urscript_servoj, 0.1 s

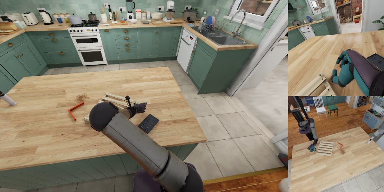R joints -51 64 -32 96 108 -33 29, 641 99 48, 77 3 -63, 6 -100 3, 11, tips 18 28 106, 17 66 107, 7 44 75, -10 40 66, -21 39 60. Torso joints 637. Base. Camera 23 145 765, 70 -9 -71, -13 -99 0
servoj([-0.8933, 1.1195, -0.5638, 1.6725, 1.8790, -0.5742, 0.4996])
rq_move(225)
set_thumb([0.018, 0.028, 0.106])
set_index([0.017, 0.066, 0.107])
set_middle([0.007, 0.044, 0.075])
set_ring([-0.010, 0.040, 0.066])
set_little([-0.021, 0.039, 0.060])
set_torso([0.637])
set_base([0.000, 0.000, 0.0000])

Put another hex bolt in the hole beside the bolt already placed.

servoj([-0.6745, 0.9810, -0.3120, 1.6105, 2.1949, -0.8080, -0.0284])
set_thumb([0.017, 0.029, 0.107])
set_middle([0.006, 0.044, 0.075])
set_little([-0.021, 0.039, 0.059])
set_base([0.000, 0.000, 0.0002])
